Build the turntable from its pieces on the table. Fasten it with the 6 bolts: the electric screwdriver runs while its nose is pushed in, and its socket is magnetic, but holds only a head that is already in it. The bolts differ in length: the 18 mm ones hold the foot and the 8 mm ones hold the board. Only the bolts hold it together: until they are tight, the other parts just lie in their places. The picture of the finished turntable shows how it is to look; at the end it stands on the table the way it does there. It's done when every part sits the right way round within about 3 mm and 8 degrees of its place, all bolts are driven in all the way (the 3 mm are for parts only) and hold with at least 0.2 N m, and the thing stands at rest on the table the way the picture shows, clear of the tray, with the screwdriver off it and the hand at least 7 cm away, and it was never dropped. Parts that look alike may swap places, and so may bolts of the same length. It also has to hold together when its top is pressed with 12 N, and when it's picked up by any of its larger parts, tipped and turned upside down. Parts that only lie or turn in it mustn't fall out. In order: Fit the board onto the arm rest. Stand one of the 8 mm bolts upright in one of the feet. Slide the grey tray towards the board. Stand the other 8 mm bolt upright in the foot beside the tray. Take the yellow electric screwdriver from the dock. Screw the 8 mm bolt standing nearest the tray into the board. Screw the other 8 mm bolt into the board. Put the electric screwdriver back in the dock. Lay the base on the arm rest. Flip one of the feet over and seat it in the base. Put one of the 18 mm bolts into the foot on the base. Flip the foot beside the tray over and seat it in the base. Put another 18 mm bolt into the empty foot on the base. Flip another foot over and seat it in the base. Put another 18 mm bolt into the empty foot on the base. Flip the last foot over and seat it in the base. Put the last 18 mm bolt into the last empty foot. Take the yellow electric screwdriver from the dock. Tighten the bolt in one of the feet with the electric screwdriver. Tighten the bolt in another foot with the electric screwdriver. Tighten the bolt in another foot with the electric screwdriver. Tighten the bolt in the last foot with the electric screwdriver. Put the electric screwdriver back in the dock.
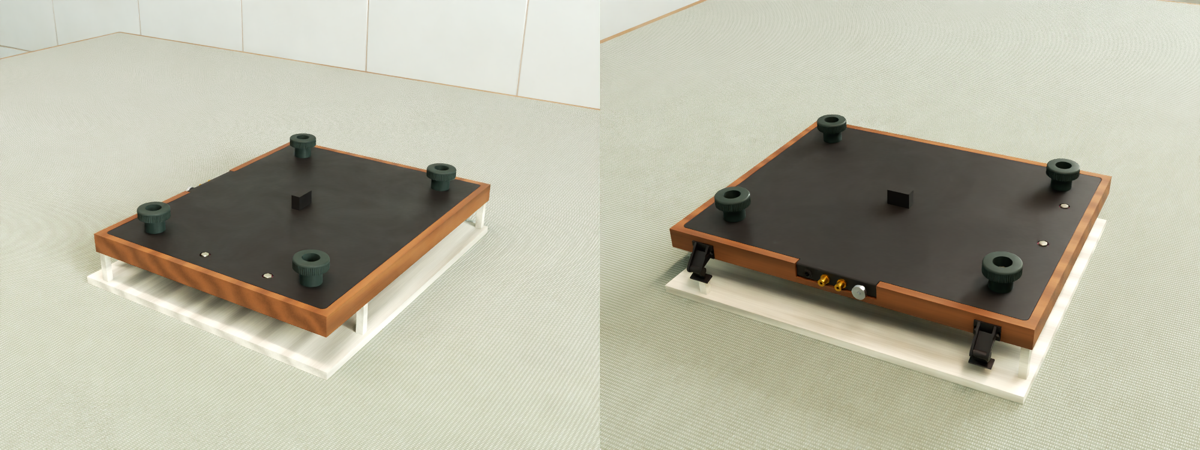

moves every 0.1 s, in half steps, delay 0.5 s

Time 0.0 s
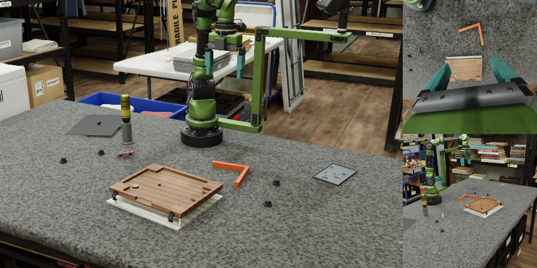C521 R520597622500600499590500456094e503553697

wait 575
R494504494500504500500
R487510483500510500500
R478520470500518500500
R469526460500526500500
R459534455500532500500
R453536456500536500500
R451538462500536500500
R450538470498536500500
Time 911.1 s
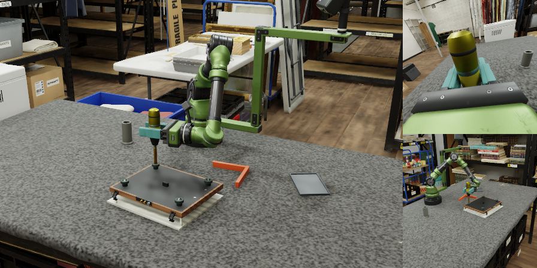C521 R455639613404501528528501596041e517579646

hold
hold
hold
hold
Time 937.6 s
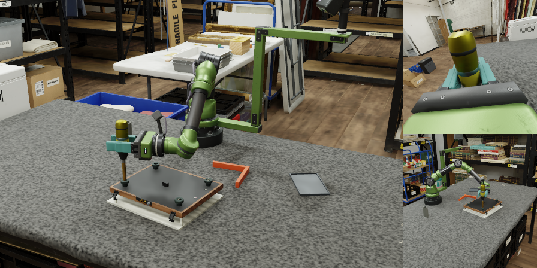C521 R434638581401500510510500599041e506592635

hold
R500506502
hold
R502506502
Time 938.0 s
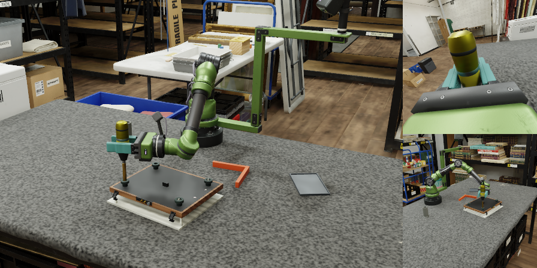C521 R434638581401500510510500599041e507592635

R502506500
hold
hold
R500506502500500500500
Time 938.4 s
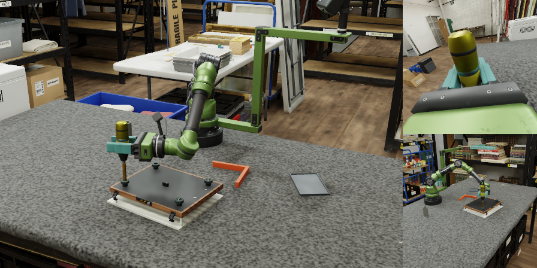C521 R434639581401500510510500599041e507592635

hold
R502506500
hold
hold
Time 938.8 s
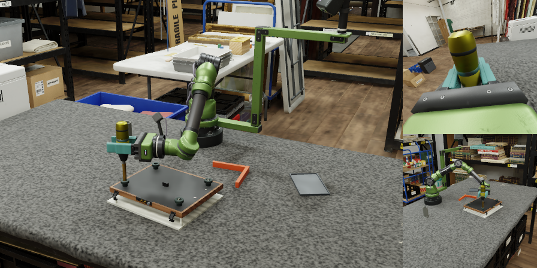C521 R434639580401500510510500599041e507592635

hold
hold
hold
hold
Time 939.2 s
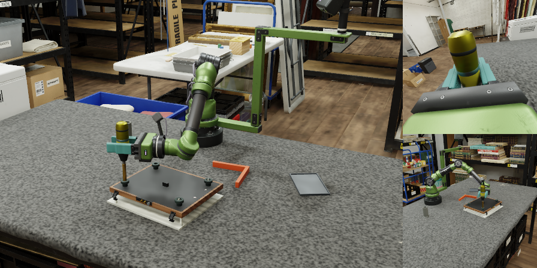C521 R434639581401500510510500599041e507592635

R500508500
hold
R502508502
hold
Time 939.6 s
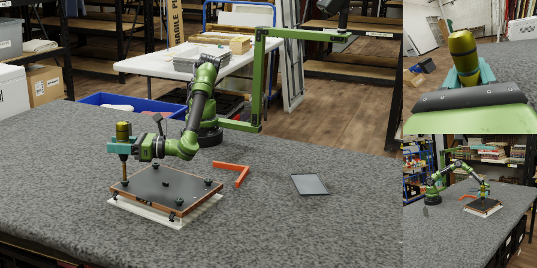C521 R434639581401500510510500599041e507593635

hold
hold
hold
R502508500
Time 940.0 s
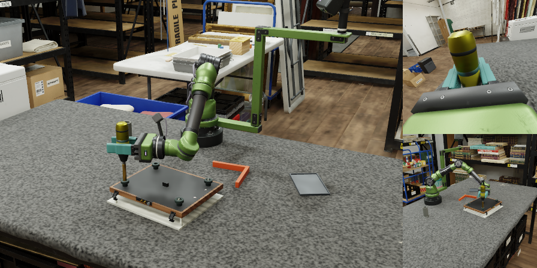C521 R434639580401500510510500599041e507593635

hold
hold
R502506502
hold
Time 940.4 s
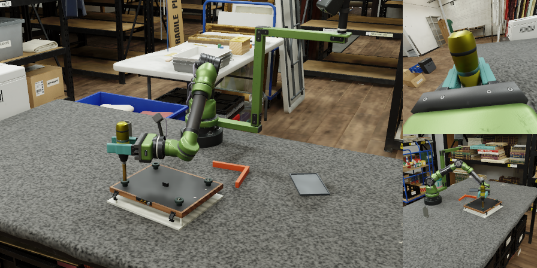C521 R434639581401500510510501599041e507593635

hold
hold
R500508502
hold
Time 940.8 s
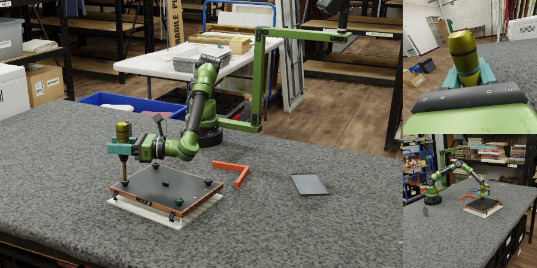C521 R434639581401499510510501599041e507593635

R500508500
hold
hold
hold
